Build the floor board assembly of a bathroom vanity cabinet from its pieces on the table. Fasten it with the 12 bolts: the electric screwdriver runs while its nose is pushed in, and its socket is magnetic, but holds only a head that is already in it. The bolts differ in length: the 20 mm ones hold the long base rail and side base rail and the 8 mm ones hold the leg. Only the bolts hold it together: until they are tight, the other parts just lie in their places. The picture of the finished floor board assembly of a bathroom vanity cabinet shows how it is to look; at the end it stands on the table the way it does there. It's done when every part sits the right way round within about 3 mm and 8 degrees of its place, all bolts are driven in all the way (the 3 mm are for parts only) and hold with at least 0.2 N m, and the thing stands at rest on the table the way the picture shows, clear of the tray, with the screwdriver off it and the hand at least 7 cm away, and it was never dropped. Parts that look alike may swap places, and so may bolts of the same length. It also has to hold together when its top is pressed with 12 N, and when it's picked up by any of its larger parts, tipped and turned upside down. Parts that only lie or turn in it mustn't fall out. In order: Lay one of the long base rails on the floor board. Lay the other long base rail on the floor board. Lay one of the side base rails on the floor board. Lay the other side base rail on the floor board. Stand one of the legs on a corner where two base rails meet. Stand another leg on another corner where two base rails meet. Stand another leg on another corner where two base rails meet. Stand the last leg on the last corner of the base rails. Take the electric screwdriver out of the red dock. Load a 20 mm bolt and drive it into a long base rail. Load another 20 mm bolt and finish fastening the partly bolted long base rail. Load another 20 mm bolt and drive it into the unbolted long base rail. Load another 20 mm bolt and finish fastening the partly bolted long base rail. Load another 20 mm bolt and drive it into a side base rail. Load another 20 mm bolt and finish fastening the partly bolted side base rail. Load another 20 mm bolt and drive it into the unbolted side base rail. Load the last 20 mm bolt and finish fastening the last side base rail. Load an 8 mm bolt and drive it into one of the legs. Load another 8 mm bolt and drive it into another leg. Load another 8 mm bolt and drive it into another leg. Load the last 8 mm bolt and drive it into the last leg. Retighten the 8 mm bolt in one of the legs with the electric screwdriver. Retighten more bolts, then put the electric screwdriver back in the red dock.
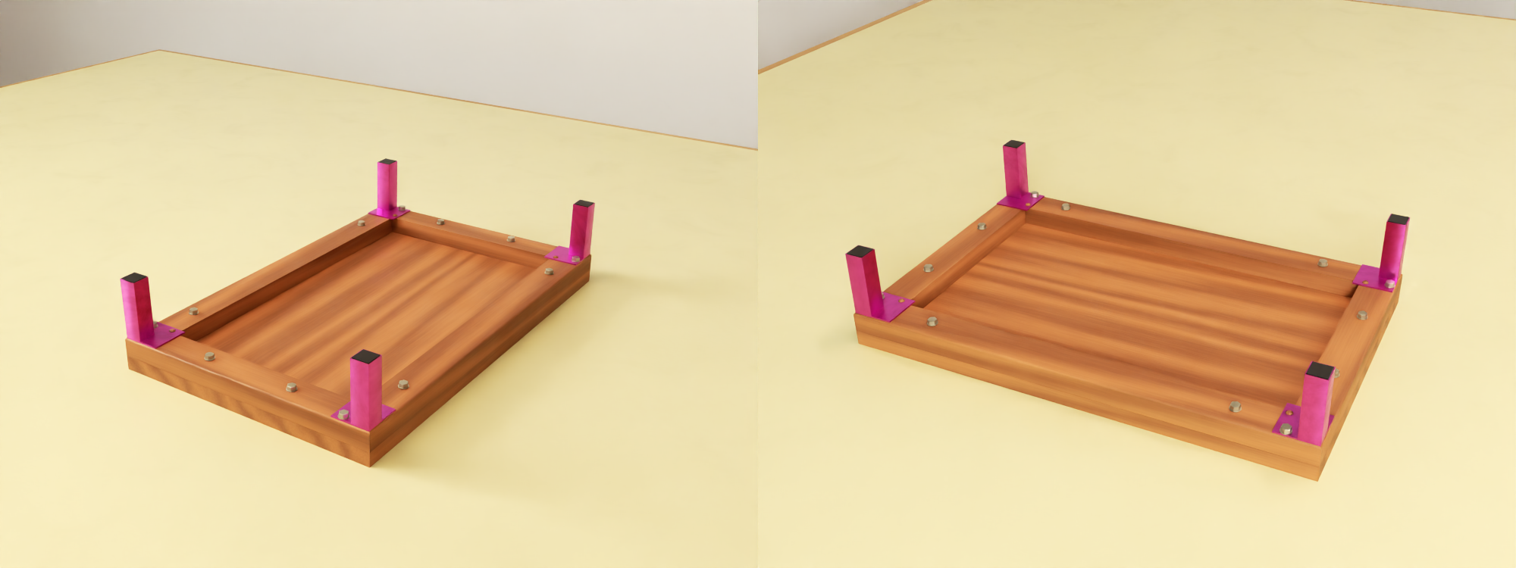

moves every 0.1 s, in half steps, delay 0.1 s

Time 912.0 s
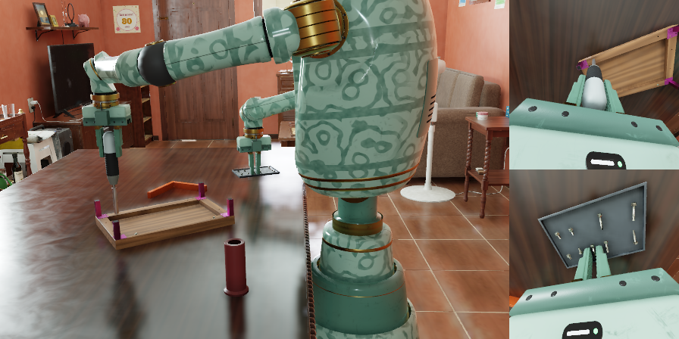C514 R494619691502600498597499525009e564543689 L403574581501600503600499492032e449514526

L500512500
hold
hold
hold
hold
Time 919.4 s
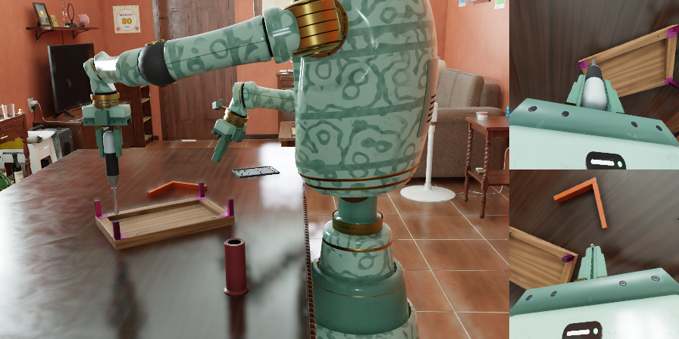C514 R464592631455589510545512588002e543553675 L403574581501600503600499492032e449514526

R455510409512466519500
R456518413512468519500
R457526415511468517500
R458528416511468517500
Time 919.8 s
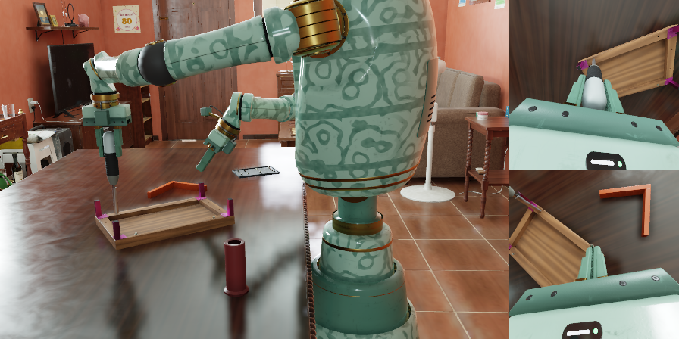C514 R454594611441581505520508598002e534556664 L403574581501600503600499492032e449514526

R461528419511468517500
R469534434508474515500 L500506500
R478542452504482510500 L500500500
R488548473503488506500 L500498500
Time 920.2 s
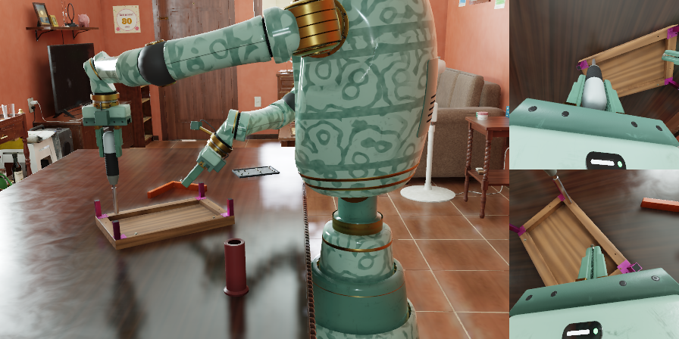C514 R446601594432573498497501600002e527556655 L403574581501600503600499492032e449514526

R496550493
R501548501
R503544503
R503532503 L501508499
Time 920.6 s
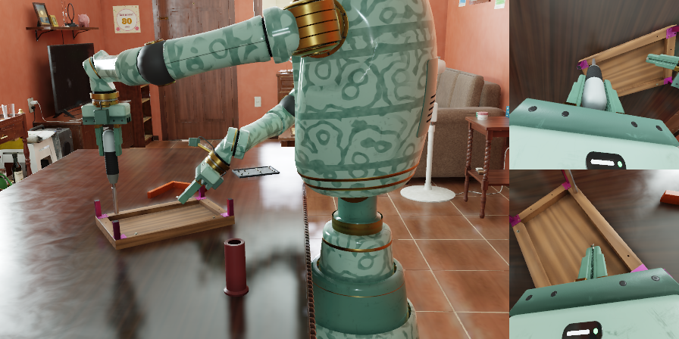C514 R444611591430571495492499600002e526558651 L402573581501600503600499492032e449513526

R503520500 L501516499
R501512499
R500508500
L500512500
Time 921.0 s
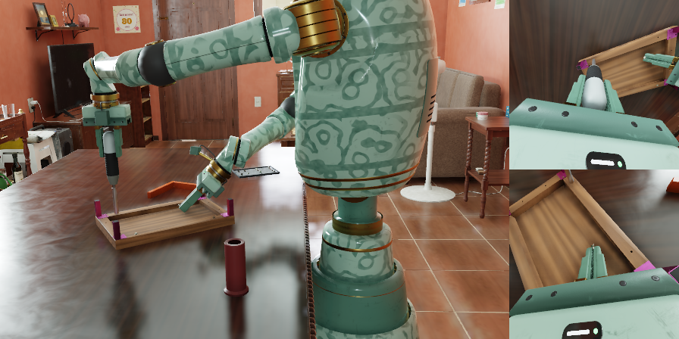C514 R444616591430571495492499600002e527559650 L403574581501600503600499494032e449514526

hold
hold
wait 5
L500510500
L501482499
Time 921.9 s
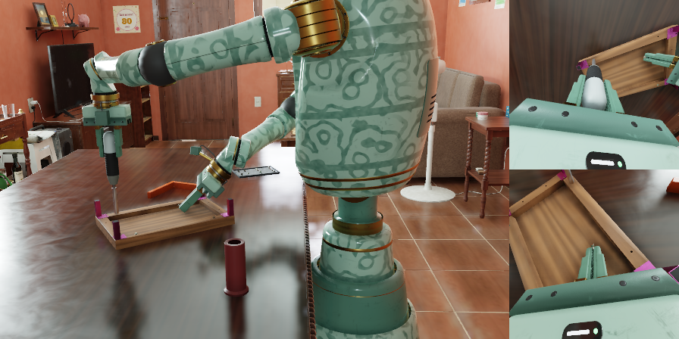C514 R444616591430571495492499600002e527559650 L403574581501600503600500493032e449514526

L501440499
L509420498504506499500
L520422498507514496500
R501502501 L536440495512528492500
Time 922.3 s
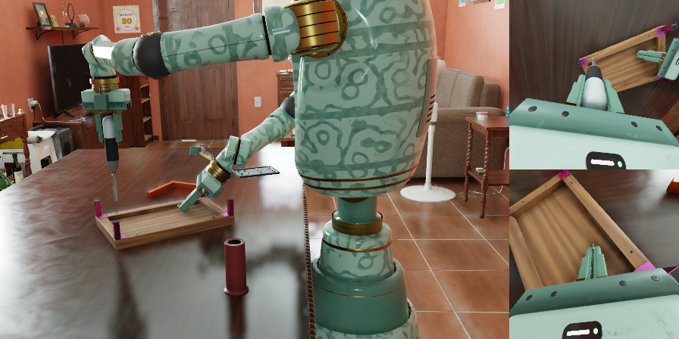C514 R444616591430571495492500600002e527559650 L404562581501600505599499489032e448509523

R501494501 L553458492517540489500
R501482501 L564468490522548488500
R503468500 L571474489522552488500
R506460500499498501500 L576476488523554487500
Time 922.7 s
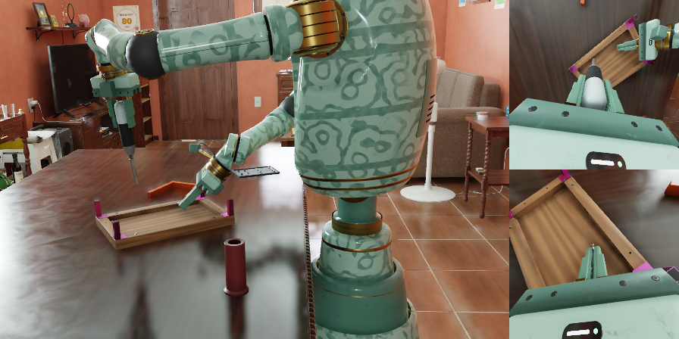C514 R444613591430571495492500600002e527558651 L415554579512598516591496460032e447508511

R510456499500492503500 L578476488522556485500
R521458497500484506500 L577476486522556485500
R533464494497476508500 L576476488522554485500
R544468492495468513500 L571480489520548487500
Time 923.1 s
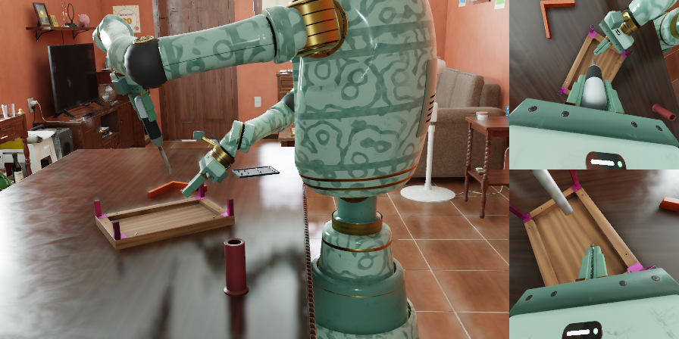C514 R448604590429569488484500599002e527556656 L431550577530592524567498426032e448511502

R553470490494464514500 L563490491517542489500
R553474490495464513500 L550504498513528494500
R547478489495466513500 L535516503507516496500
R534484493495474510500 L522520504503508497500
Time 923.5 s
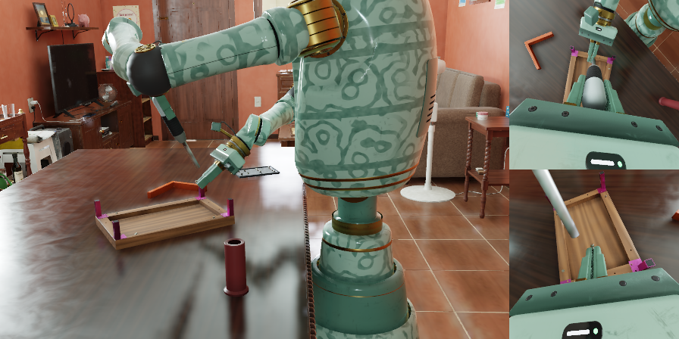C514 R458598588428561468459500591002e533552668 L443549576541588525546503411032e450515498

R524490497497484506500 L514518503
R513496499500492503500 L507510502501500499500
hold
hold
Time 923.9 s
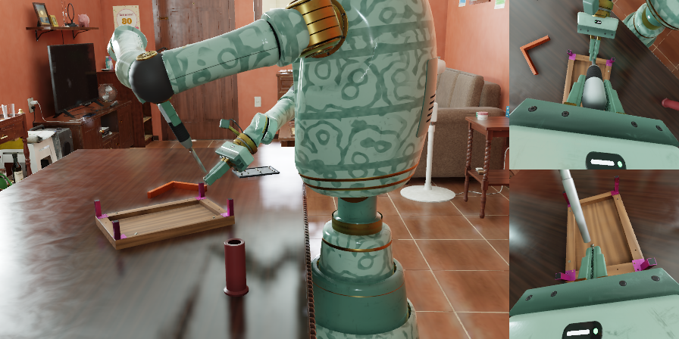C514 R463596588429558459450500587002e535549674 L445553577543587525544504410032e451518498

hold
hold
hold
R501498499
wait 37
L500502500
L497506500
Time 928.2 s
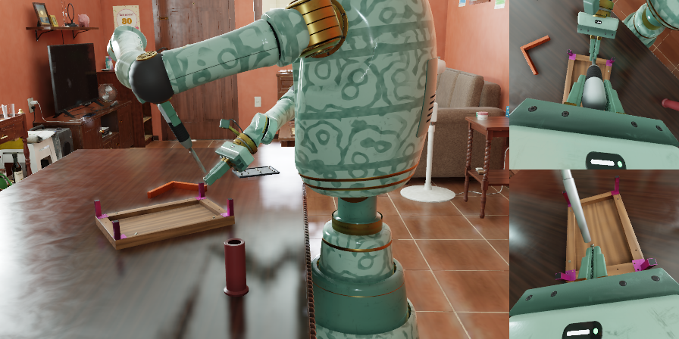C514 R463596587429558459450500587002e535549674 L445553577543587525544504410032e451518498

L496510501
L497512503
L501510501
L504506502
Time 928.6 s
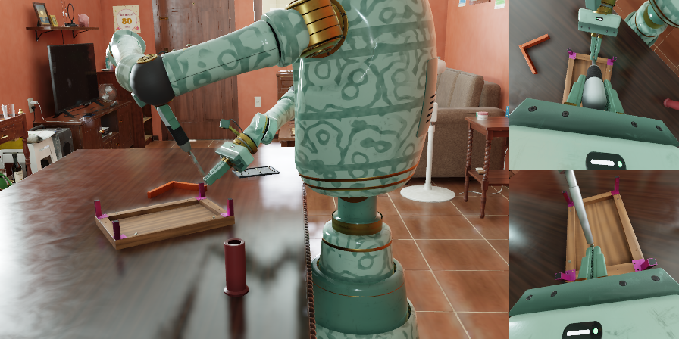C514 R463596588429558459450500587002e535549674 L444556577543587525544504410032e451520498

L504502502
L504500502499498499500
L504500502495488494500
R500496500 L506498503489476491500
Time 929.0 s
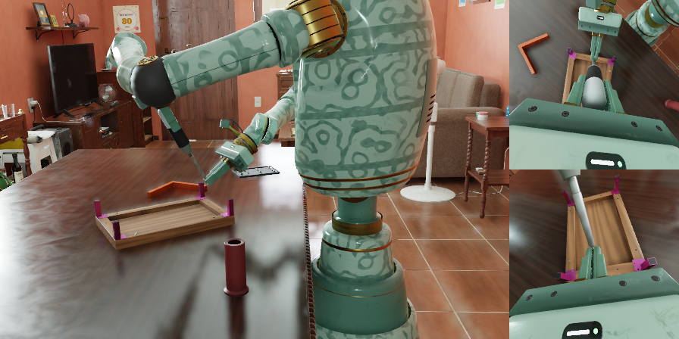C514 R463596588430558459450500587002e535549674 L445557577543587525545503411032e451520498

L503498503486468491500
L500500503486466491500
L497502500488466490500
R500496497499498501500 L499502496486466491500
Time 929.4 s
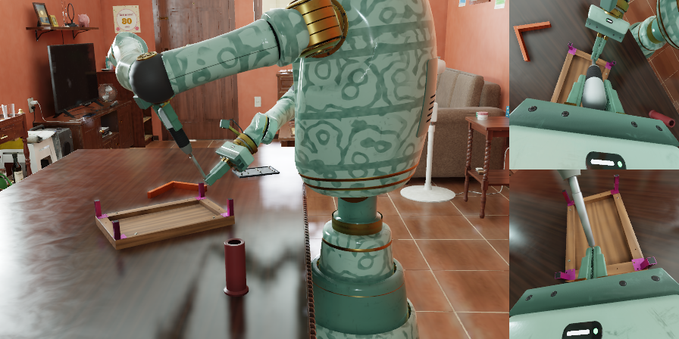C514 R463596588430559460450500587002e535549674 L445557577542587525563492422032e451518498

L502500496486466491500
L506498497485466492500
L506496500485466492500
L504496504486468491500
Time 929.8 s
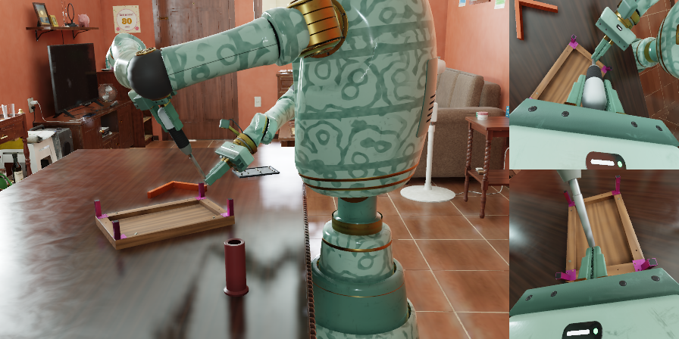C514 R463596587430558459449500586002e535549674 L445557577542587527579479443032e450516496

L501498504486468491500
R500498500 L498498504486468491500
L497498500486466491500
L499500499486466491500
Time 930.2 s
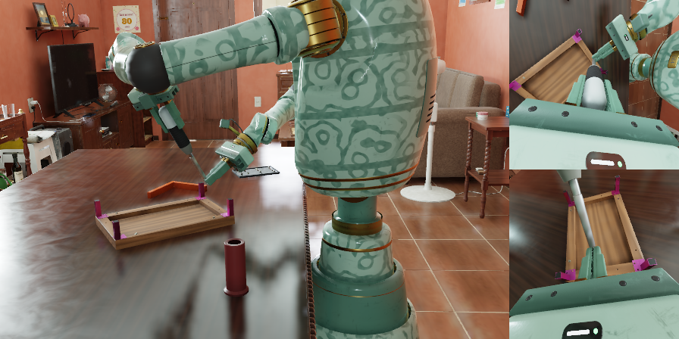C514 R463596588430558459449500586002e535549674 L445557577541587526589468466032e450514497

L501498499486466491500
L503496500488466492500
L503498500488466492500
L503498500486468491500
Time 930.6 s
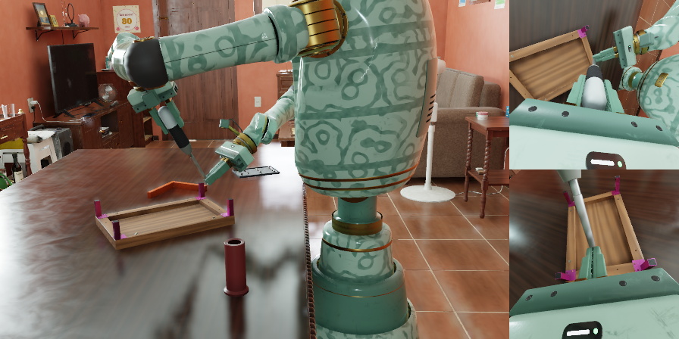C514 R463596588430558459449500586001e535549674 L446557577540587527591460494032e449511496

L501498501486468491500
L501500501486466491500
L501500499486466491500
L501498499488468492500
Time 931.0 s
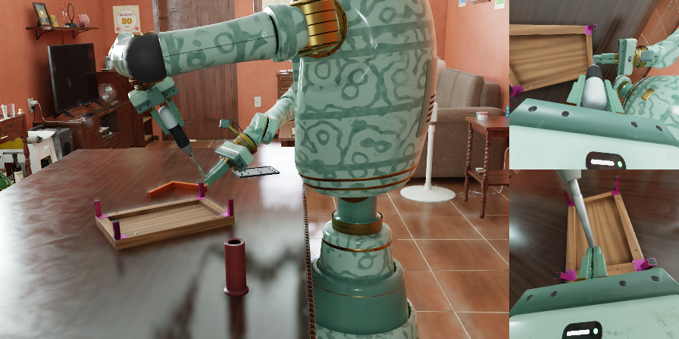C514 R463596588430558459449500586001e535549674 L446557577540588528586454521032e449509496

L501498499490480495500
hold
hold
L500498500500500500500
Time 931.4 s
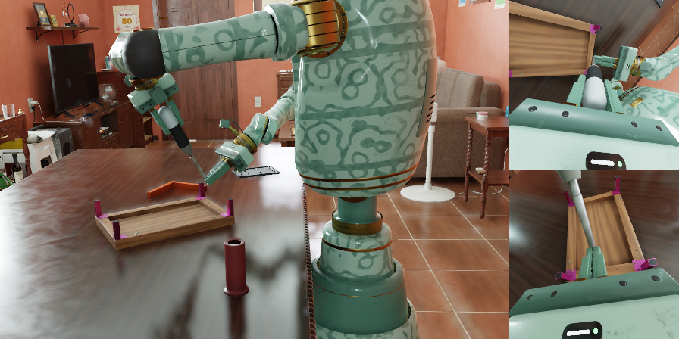C514 R463596588430558459449500586002e535549674 L446557577539588528580453538032e449507495

hold
hold
L503498500
hold
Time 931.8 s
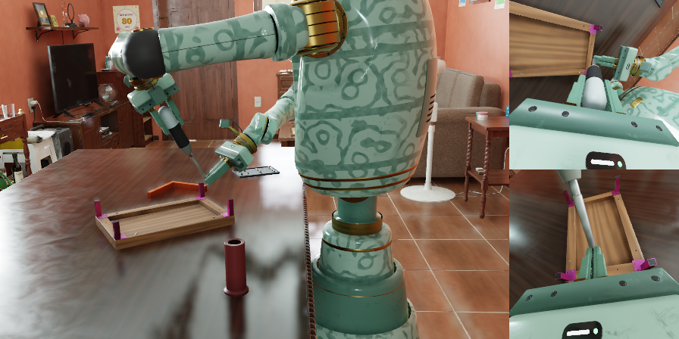C514 R463596588430558459449500586002e535549674 L446557577539588528580453538032e449508496

hold
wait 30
R500500500500500500514
R500500500500500500512
hold
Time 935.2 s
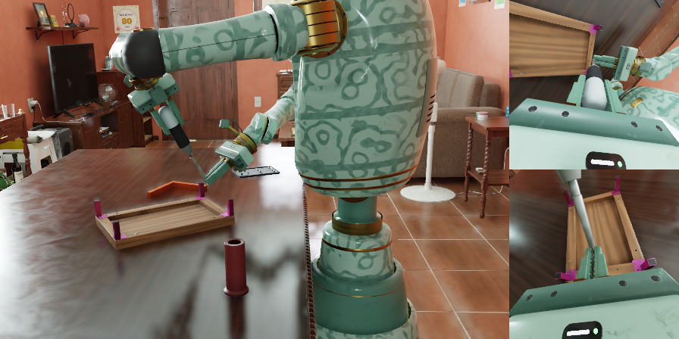C514 R463596588430558459449500586016e535549674 L446557577539588528580453538032e449508496

hold
R503498500
R506496500
R510494505
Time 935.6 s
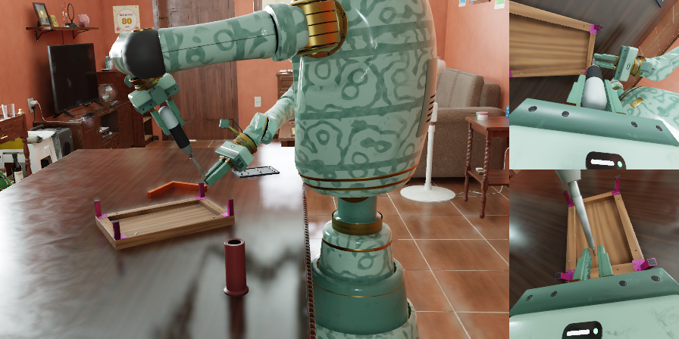C514 R463596588430558459449500586014e535549674 L446557577539588527580453538032e449508496

R515490511499502499500
R522488518499506499500 L500498500
R524490535497512494500 L500498503500502503500
R525496553495520486500e541496524 L502498509500504506500
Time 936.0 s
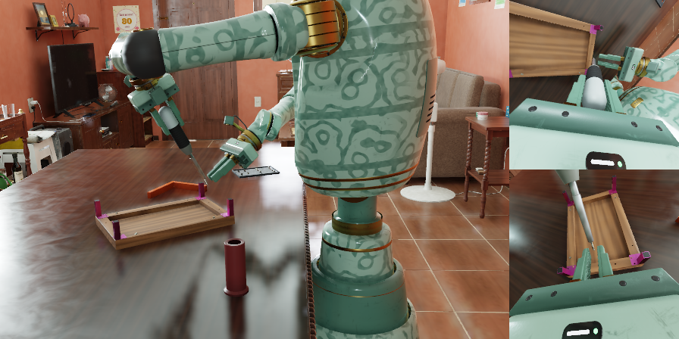C514 R466594591429559461452501588014e538548676 L446557577539588527580453538032e449508496

R526504573492532480500 L504498516498508507500
R529510588491540476500 L505498523498512510500
R528512593490542474500 L503498533497516514500
R531514596488544473503 L504500540495520518500
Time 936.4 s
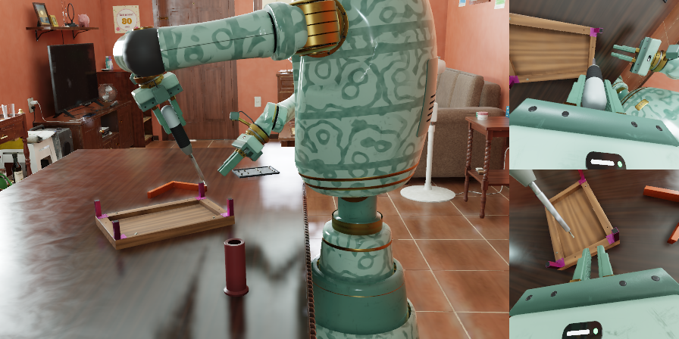C514 R472595608431568474476513596014e548547682 L446557581534591523586460532032e448507500

R530516598490544471500 L504500545493522520500
R528514599490544471495 L504500548495524521500
R527512600491546473500 L504500548493526522500
R527512597491546473500 L504500548493524522500
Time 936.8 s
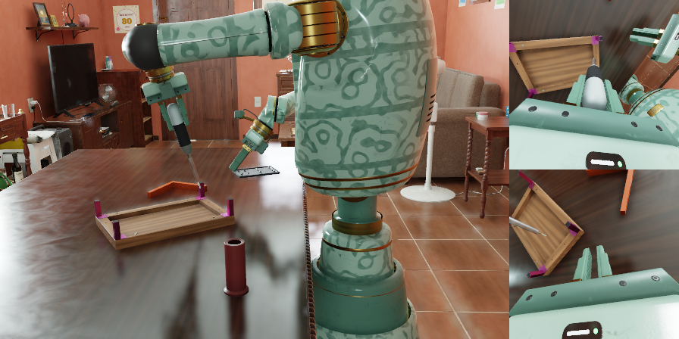C514 R479598629441580489512522597012e557541689 L447558591523596513595475518032e447505513

R530512595490544471500 L502500547495524521500
R534512596490544471500 L502504547495522521500
R534514596490544471500 L502508541495520518500
R531514596490544471503 L503510533497516514500
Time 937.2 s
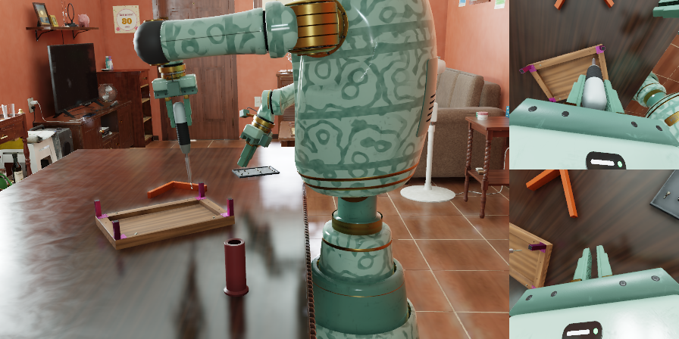C514 R485601650457590500548523585012e564533695 L447559601509599506600491501032e448503527

R530512595490544471500 L502514523498512510500
R533512589491544473495 L501518516498508507500
R534512591491544473500 L500518508500504506500
R533514589490542471500 L501516501
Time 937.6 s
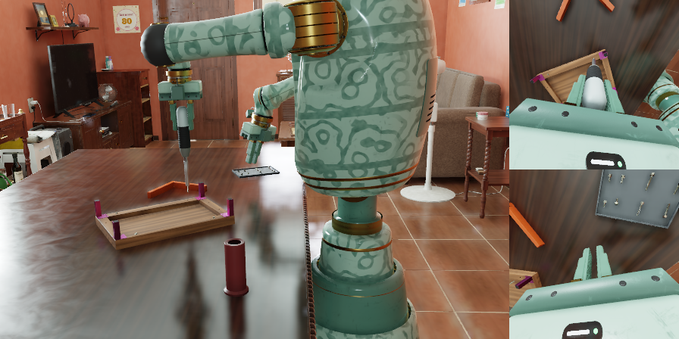C514 R492604670478597503577516561010e567526698 L447563606502600503600498493032e449504534

R532514585491542473500 L501510499
R529514576491538476500 L501506499
R524516562494530481500 L501502499
R517520542496520487500
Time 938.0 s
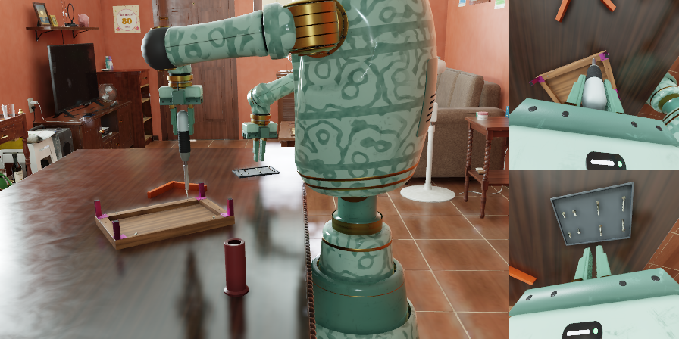C514 R498607688497600499594503535010e568523699 L447566606501600504600499493032e450506534

R509520522498512491500
R503514506
R500508500
hold
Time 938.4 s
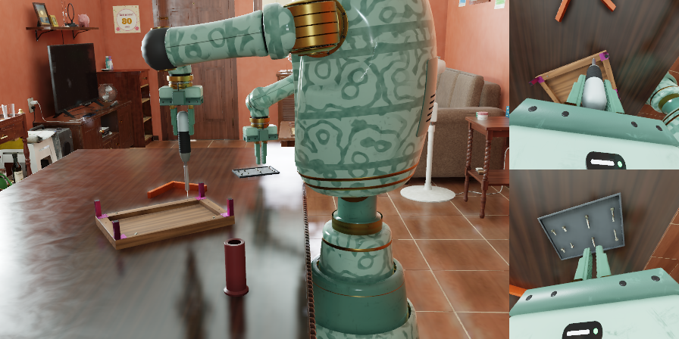C514 R500611693502600497596499528010e566525699 L447566606501600504600499493032e450507534

hold
hold
hold
hold
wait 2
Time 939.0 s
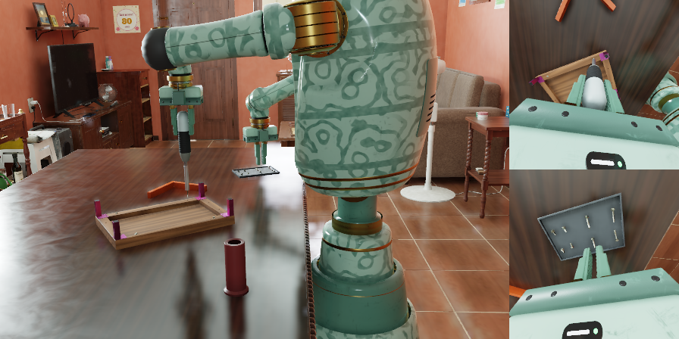C514 R500611693502600498596499528010e566525699 L447566606501600504600499493032e450507534

hold
hold
hold
hold
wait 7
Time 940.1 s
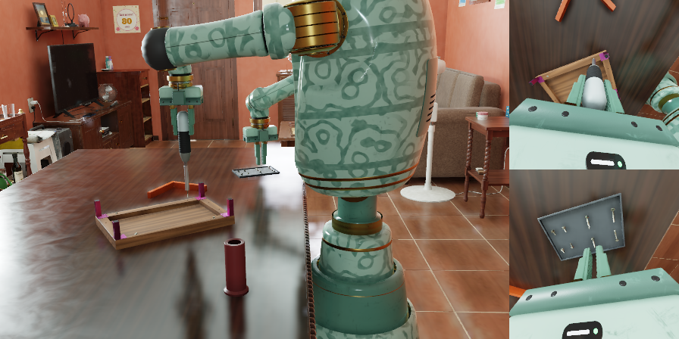C514 R500611693502600498596499528010e566525699 L447566606501600504600499493032e450507534

hold
hold
hold
hold
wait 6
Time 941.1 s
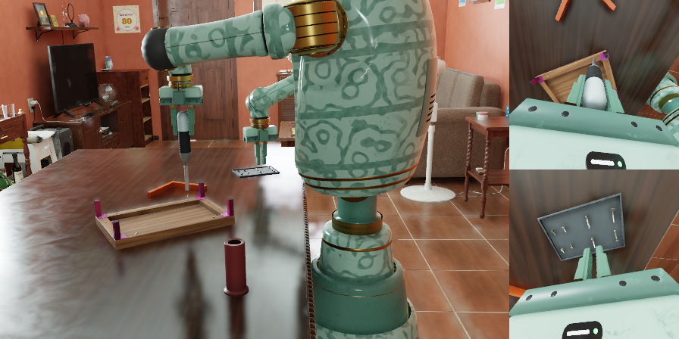C514 R500611693502600498596499528010e566525699 L447566606501600504600499493032e450507534

hold
hold
hold
hold
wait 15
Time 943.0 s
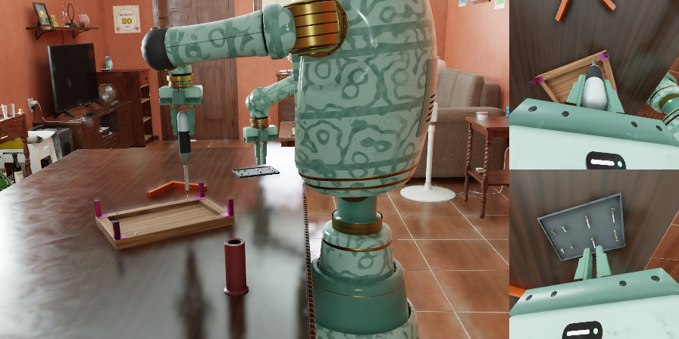C514 R500611693502600498596499528010e566525699 L447566606501600504600499493032e450507534

hold
hold
hold
hold
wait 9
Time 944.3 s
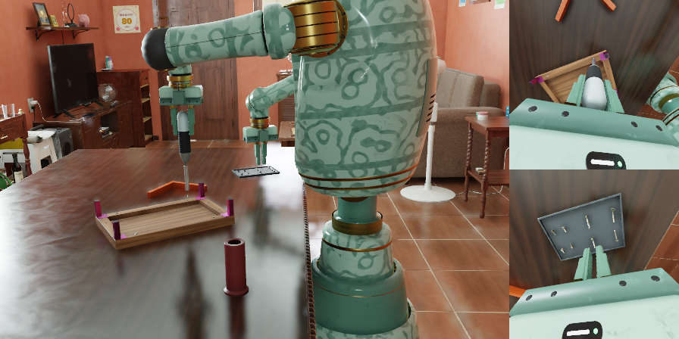C514 R500611693502600498596499528010e566525699 L447566606501600504600499493032e450507534

hold
hold
hold
hold
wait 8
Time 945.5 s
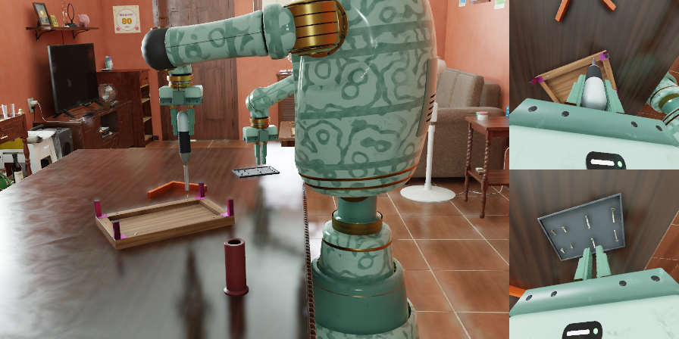C514 R500611693502600498596499528010e566525699 L447566606501600504600499493032e450507534

hold
hold
hold
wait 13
L500500497
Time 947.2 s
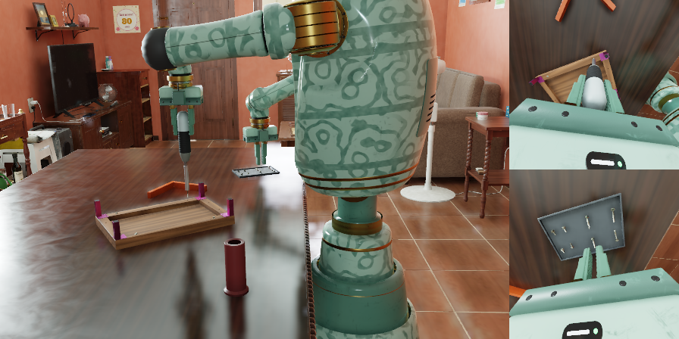C514 R500611693502600498596499528010e566525699 L447566606501600504600499493032e450507534

L499504493
L502506493
L502506496
L500504500
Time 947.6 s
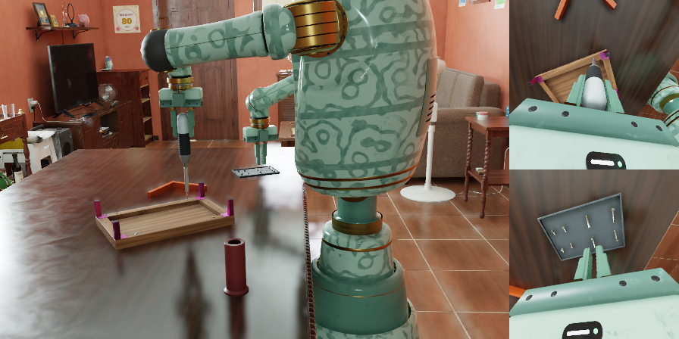C514 R500611693502600498596499528010e566525699 L447567605501600504600499493032e450507533

L500502500
L500500500
L500500500
hold
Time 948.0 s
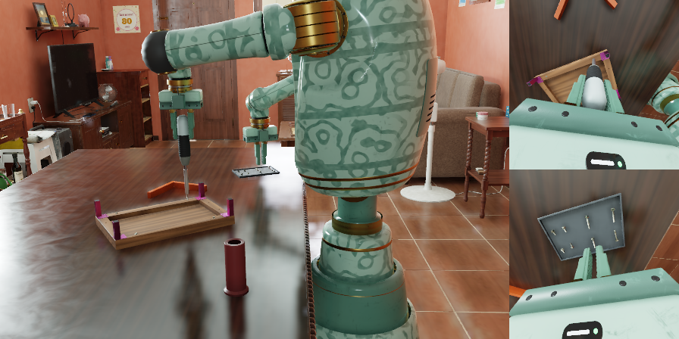C514 R500611693502600498596499528010e566525699 L447568606501600503600499493032e450508533

hold
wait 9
L501498499
L501502499
L503506500
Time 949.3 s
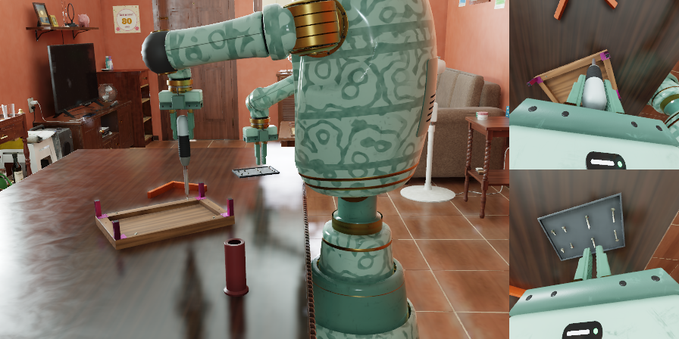C514 R500611693502600498596499528010e566525699 L447569606501600503600499493032e450508533

L501510501
L500510500
L501510499
L501510499
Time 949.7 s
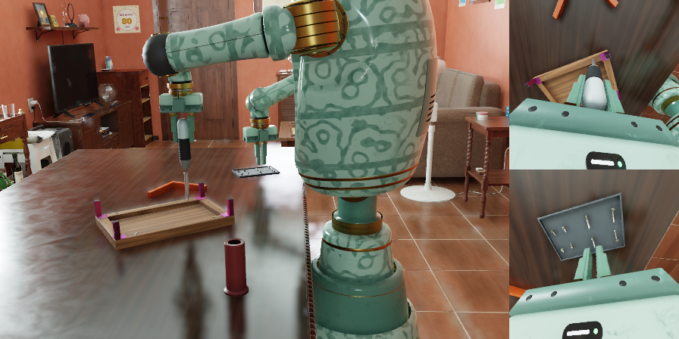C514 R500611693502600498596499528010e566525699 L447571606501600503600499493032e450510534

L500512500
hold
hold
hold
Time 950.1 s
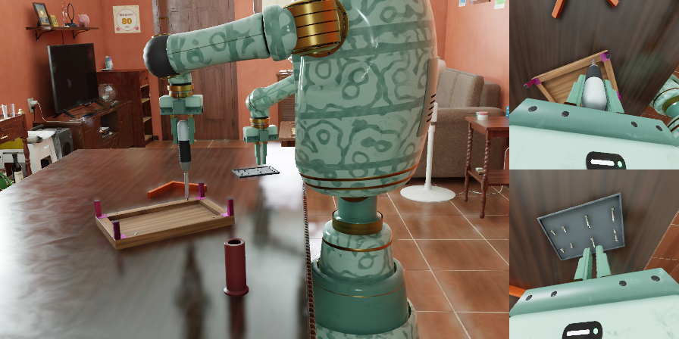C514 R500611693502600498596499528010e566525699 L447572606501600503600499493032e450510534

hold
hold
hold
L500508500
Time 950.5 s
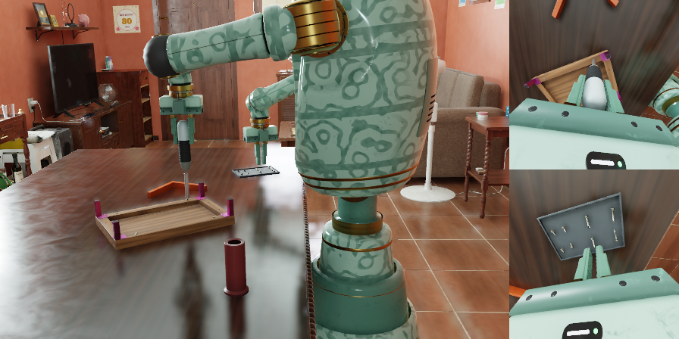C514 R500611692502600498596499528010e566525699 L447572606501600503600499493032e450510534

hold
L500508500
hold
L501508501
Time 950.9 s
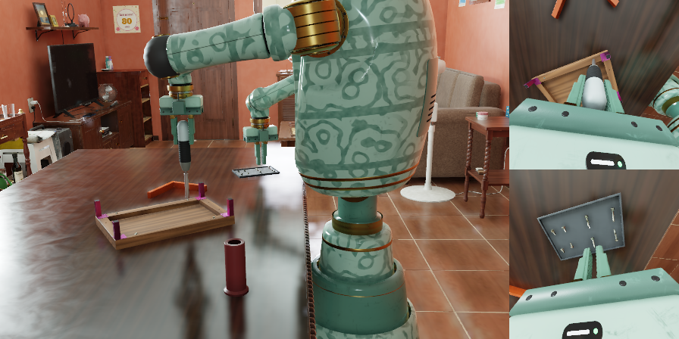C514 R500611692502600498596499528010e566525699 L447572606501600503600499493032e450511534

hold
L501508499
L500510500
hold
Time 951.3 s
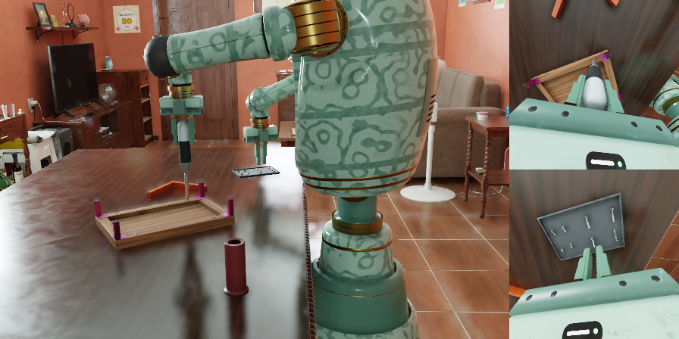C514 R500611693502600498596499528010e566525699 L447572606501600503600499493032e450511534

hold
hold
hold
L501508499
